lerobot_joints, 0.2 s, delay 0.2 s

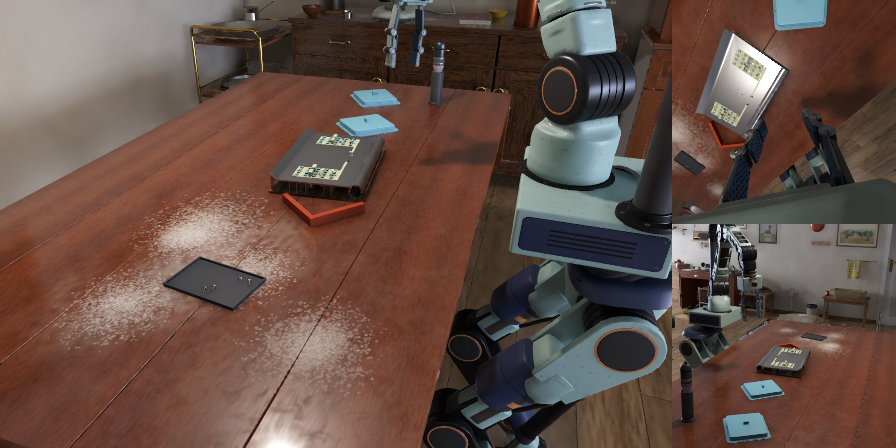R joints 47 28 0 82 6 74 -13, 405 -364 259, 3 10 -99, -58 -81 -10, 62. Torso joints 304. Base. Camera 107 933 554, 30 -82 -49, -94 -34 0
{"j1.pos": 47.2, "j2.pos": 27.6, "j3.pos": 0.2, "j4.pos": 81.9, "j5.pos": 5.9, "j6.pos": 73.9, "j7.pos": -13.2, "grip.pos": 45, "t1.pos": 304.4, "forward.pos": 0.0, "left.pos": 0.0, "turn_left.pos": 0.0}

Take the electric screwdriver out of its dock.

{"j1.pos": 45.8, "j2.pos": 26.8, "j3.pos": -1.2, "j4.pos": 82.4, "j5.pos": 0.6, "j6.pos": 70.9, "j7.pos": -14.4, "grip.pos": 45, "t1.pos": 304.5, "forward.pos": 0.1, "left.pos": 0.0, "turn_left.pos": 0.0}
